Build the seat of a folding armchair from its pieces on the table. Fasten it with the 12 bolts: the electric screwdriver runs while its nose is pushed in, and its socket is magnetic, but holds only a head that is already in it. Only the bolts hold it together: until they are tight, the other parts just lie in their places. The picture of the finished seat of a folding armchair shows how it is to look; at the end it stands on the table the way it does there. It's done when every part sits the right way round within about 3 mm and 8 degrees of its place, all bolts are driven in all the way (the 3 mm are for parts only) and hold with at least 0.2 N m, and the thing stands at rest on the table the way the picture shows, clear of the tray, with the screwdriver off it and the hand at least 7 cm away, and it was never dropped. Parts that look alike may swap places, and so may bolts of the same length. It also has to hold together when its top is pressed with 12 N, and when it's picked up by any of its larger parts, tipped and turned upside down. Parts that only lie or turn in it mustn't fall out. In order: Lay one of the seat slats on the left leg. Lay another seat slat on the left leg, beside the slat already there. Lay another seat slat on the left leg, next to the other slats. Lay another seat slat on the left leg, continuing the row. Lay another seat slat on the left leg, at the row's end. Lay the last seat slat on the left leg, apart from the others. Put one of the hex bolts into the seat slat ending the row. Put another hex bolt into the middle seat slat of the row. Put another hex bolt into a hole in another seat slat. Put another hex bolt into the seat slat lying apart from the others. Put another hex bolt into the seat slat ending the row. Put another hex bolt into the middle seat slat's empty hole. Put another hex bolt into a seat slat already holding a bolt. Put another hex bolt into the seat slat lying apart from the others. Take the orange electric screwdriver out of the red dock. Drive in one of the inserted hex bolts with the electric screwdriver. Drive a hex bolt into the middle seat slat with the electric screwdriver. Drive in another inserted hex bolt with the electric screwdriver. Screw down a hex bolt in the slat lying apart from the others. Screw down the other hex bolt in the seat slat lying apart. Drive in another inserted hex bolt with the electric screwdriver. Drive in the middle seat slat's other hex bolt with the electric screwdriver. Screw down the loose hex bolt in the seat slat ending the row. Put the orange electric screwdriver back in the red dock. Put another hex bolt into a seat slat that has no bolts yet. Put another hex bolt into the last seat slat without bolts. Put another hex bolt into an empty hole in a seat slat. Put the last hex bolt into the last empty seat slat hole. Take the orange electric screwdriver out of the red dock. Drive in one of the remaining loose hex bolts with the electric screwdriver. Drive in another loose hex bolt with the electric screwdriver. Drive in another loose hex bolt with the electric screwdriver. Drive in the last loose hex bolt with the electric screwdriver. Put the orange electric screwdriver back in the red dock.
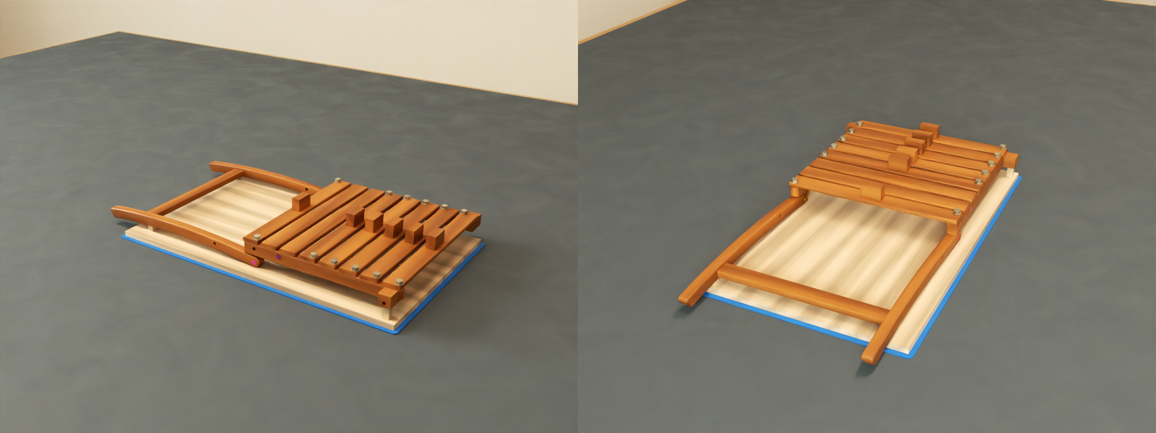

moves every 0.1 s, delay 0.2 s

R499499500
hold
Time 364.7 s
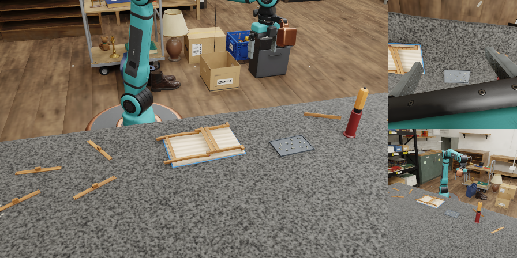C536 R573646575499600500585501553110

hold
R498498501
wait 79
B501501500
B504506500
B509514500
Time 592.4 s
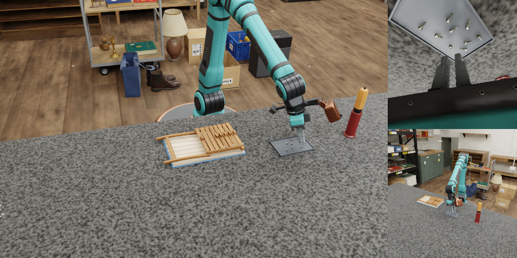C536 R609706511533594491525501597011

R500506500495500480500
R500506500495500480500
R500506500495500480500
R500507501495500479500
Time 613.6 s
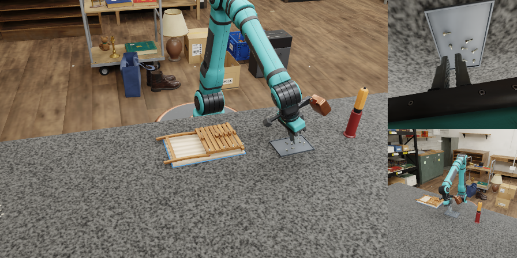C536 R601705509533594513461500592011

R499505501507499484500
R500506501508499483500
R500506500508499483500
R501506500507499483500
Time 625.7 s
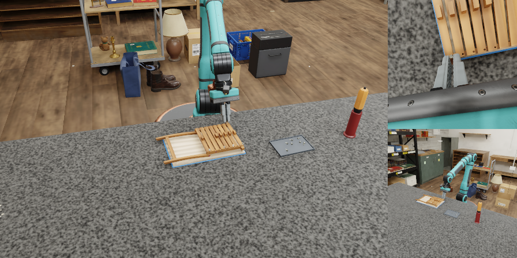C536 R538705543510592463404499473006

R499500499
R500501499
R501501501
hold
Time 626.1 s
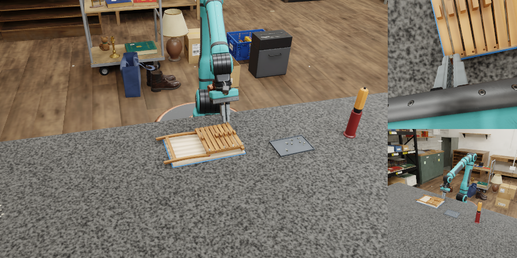C536 R538706542510592463404499473006

R500500502
R499500501
hold
hold
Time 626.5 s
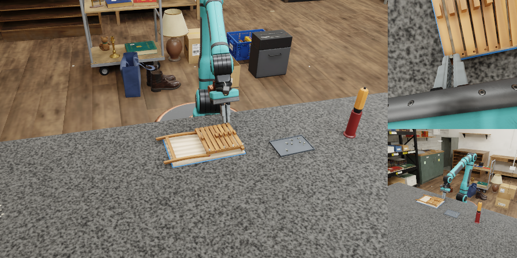C536 R538706543510592463404499473006

hold
hold
hold
hold
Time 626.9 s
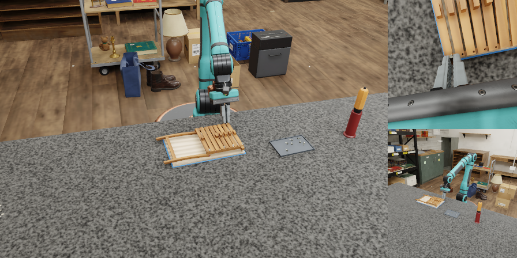C536 R538707543510592463404499473006

hold
hold
R500500501
R499501501
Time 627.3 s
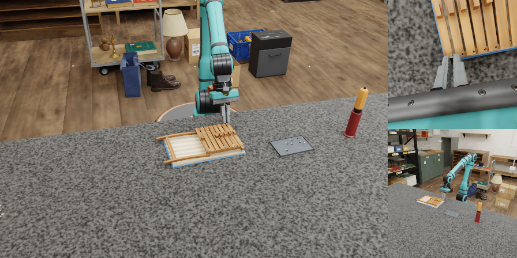C536 R538707543510592463404499473006

hold
R499501500
hold
R500500501
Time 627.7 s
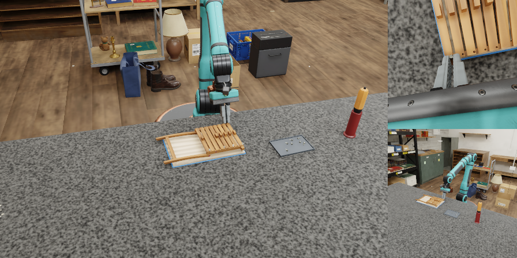C536 R538707543510592463404500473006

hold
R499500502
hold
R499501501
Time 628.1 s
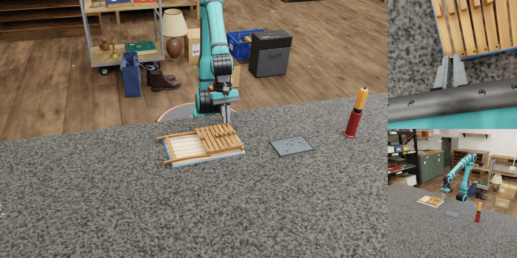C536 R538707543510592463404499473006

hold
hold
hold
hold
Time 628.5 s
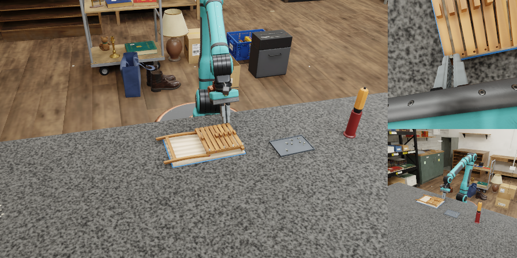C536 R538707543510592463404499473006

hold
hold
hold
hold
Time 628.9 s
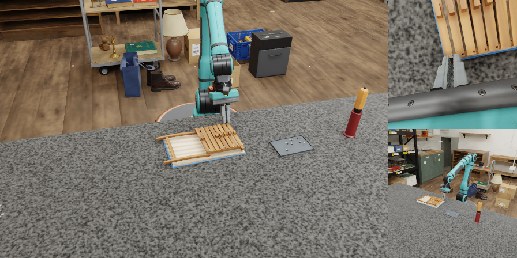C536 R538707543510592463404499473006

hold
hold
hold
hold
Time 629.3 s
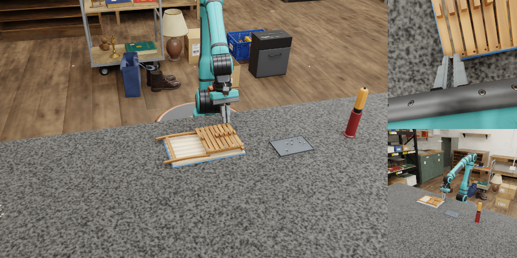C536 R538707543510592463404499473006

hold
hold
hold
hold
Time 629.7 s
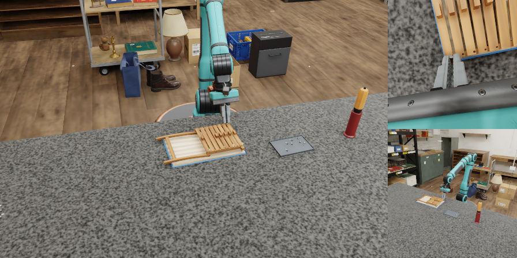C536 R538707543510592463404499473006

hold
hold
hold
hold
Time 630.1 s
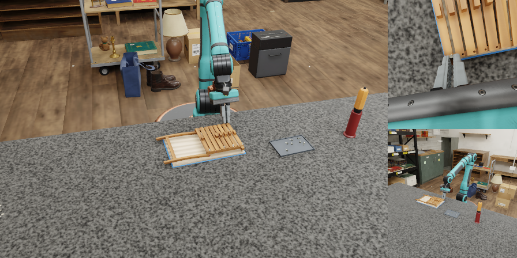C536 R538707543510592463404499473006

hold
hold
hold
hold
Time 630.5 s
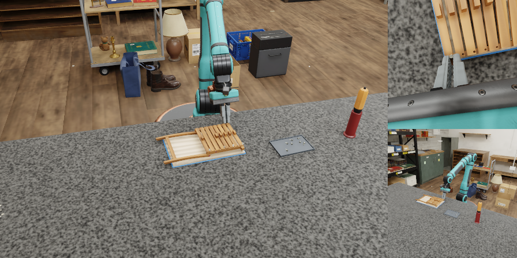C536 R538707543510592463404499473006

hold
hold
hold
hold
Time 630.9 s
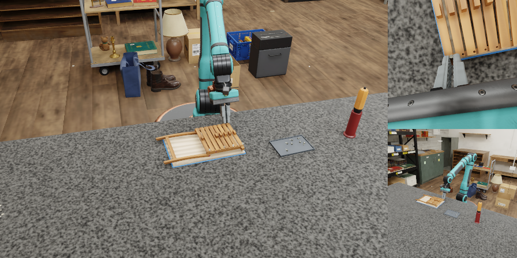C536 R538707543510592463404499473006

hold
hold
hold
hold
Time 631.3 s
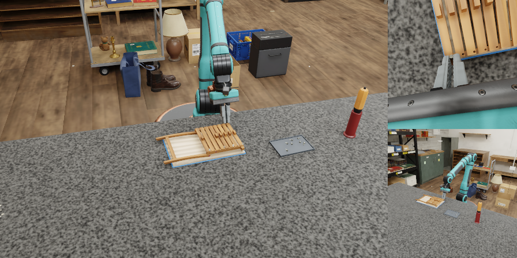C536 R538707543510592463404499473006

hold
hold
hold
hold
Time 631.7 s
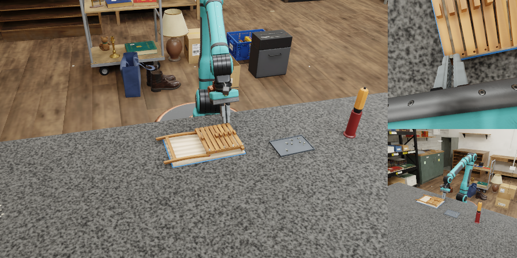C536 R538707543510592463404499473006

hold
hold
hold
hold
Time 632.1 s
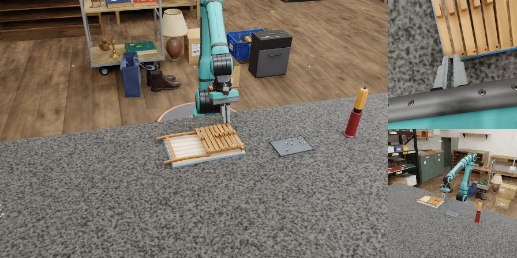C536 R538707543510592463404499473006

hold
hold
hold
hold
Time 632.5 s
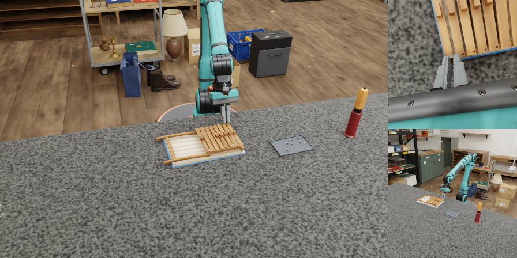C536 R538707543510592463404499473006

R499499501
R499499501500500500514
R499498501500500500505
hold
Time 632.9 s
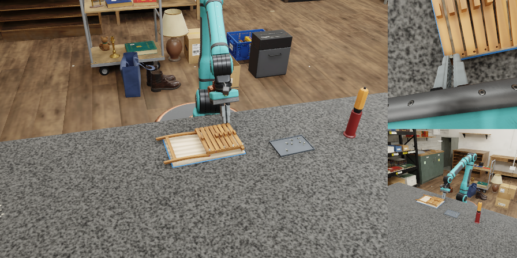C536 R538707543510592463404499473012

hold
hold
R500498501
R500494502500499500500
R502484505501496500500
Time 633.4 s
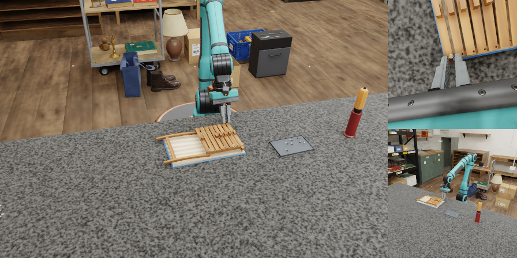C536 R538707543510592463404499473011

R508477505502492501504
R521481499504482502500
R534490489505473503500
R540499482506468504500
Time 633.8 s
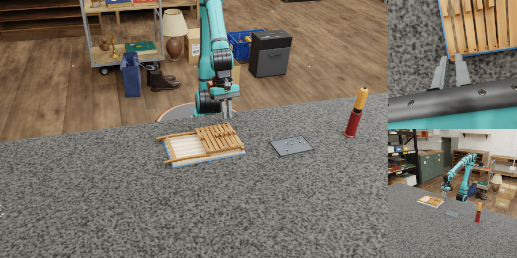C536 R541700544513593466407499463015

R542502480506467504500
R541503481506466505500
R540503481506466505500
R539503482505466506504
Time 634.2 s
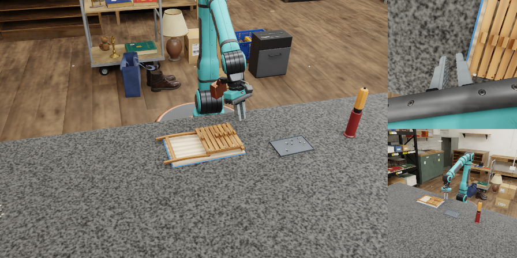C536 R556701537518596481431499427015

R539503482504467506503
R539502482502467507500
R538501482502467507500
R538501482501467507500
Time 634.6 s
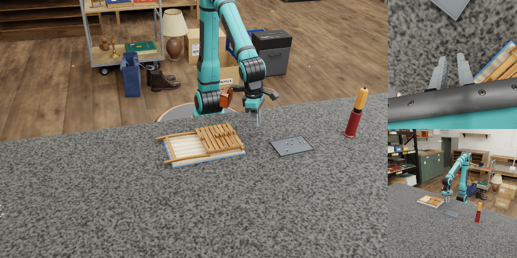C536 R571702529515599494469499405018

R538502481500467507500
R538504480499467507500
R536505481499468507503
R529507484498474506500
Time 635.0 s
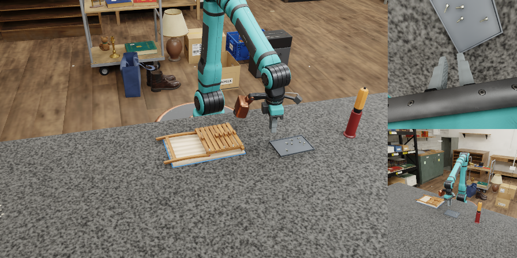C536 R585703522506600500513500401018

R521507489498482504500
R511505495499491502500
hold
hold
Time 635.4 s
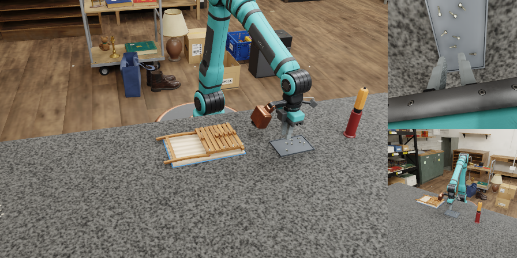C536 R594706517499600500539500408021

R499499501499500499500
hold
hold
hold
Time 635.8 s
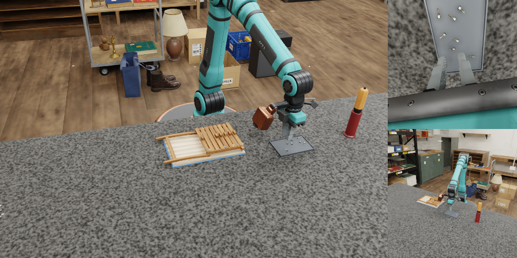C536 R594706516500600499539499408021

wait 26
R501505501500499500500
R501513501
R502519501500498500500
R501518501
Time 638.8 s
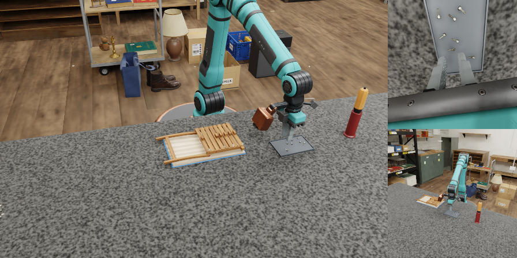C536 R595708516500600499540499408021

R501513502
R500507502
R500502501
hold
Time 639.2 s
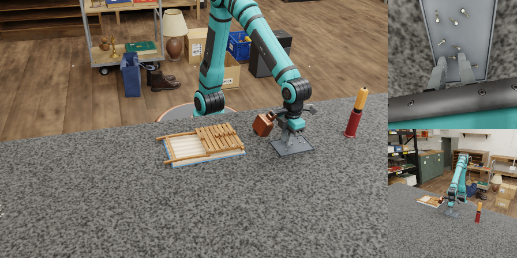C536 R595714517500600499541499409021

R500499501500500500479
hold
hold
hold
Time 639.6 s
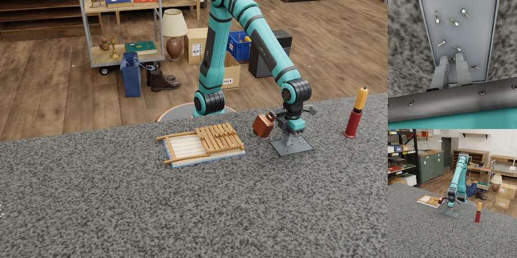C536 R595714517500600499541499409013

R499499500
hold
hold
R500499501
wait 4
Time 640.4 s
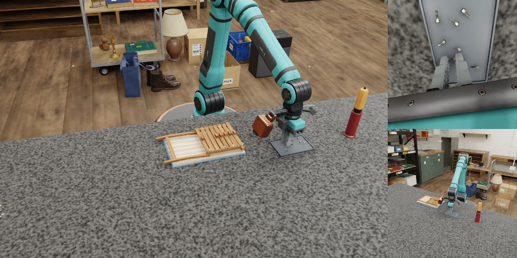C536 R595714517500600499541500409013

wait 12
R499495501500495500500
R499489501500489500500
R499487500500481500500
R498491499500475500500
R498495498500471500500
R498497498499469500500
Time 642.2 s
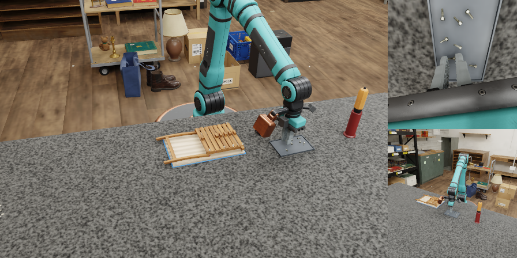C536 R595712517500600500552500415013

R498498499499469500500
R497498499499470500500
R497499499500470500500
R497500499500470500500
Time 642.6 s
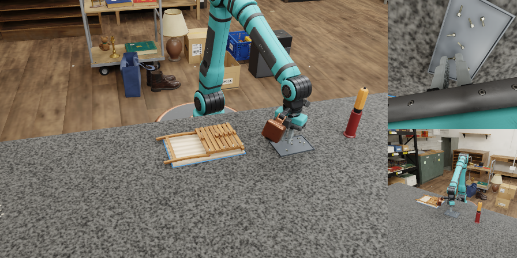C536 R594711516500600499584500446013

R498503499500473500500
R498507499499478500500
R499508500499486500500
R499506501
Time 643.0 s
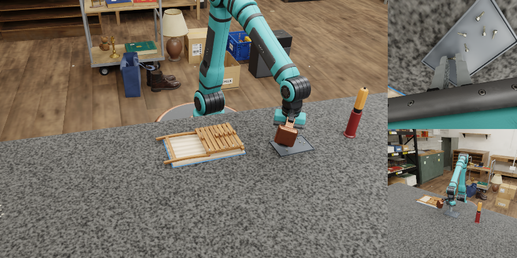C536 R593711515500600500598500481013

R499503501500498500500
hold
R500500500
R500499500500500500514
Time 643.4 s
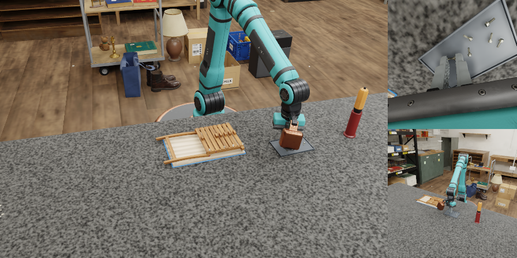C536 R593714515500600500599500490013

R500499500500500500508
hold
R500499501
hold
